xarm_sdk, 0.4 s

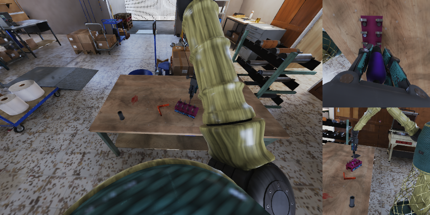R 667 -628 1016, 1 1 -100, 33 -94 -1, 29. Base. Head -27 47. Camera 120 -36 1619, 61 -31 -73, -45 -89 0
arm.set_servo_cartesian([667.4, -628.4, 1016.3, -179.6, -0.5, 19.2])
arm.set_gripper_position(222)
base.move(0.0, 0.0, 0.0)
head.move(-27.0, 46.9)

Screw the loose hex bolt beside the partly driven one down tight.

arm.set_servo_cartesian([666.7, -628.4, 1009.5, -179.7, -0.4, 19.2])
arm.set_gripper_position(111)
